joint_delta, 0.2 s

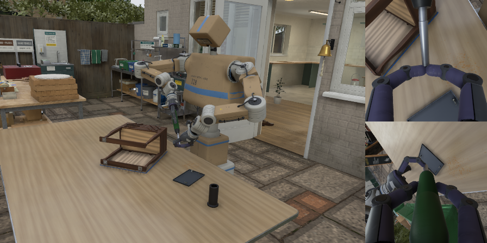R joints 85 18 -104 126 -36 -37 -50, 303 54 226, 25 68 -69, -57 -47 -67, 23, tips 0 -19 145, 0 21 146. L joints 51 51 -72 103 -50 8 115, 339 148 124, 0 -71 -71, -97 18 -18, 0, tips 0 7 130, 0 -7 130. Torso joints 559. Base. Camera 1124 1257 654, -56 -78 -28, -82 57 4

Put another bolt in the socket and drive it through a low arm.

R500501500501501499500485t500527486i500460478 L500500500500500500500509t500506500i500494500 B500500500
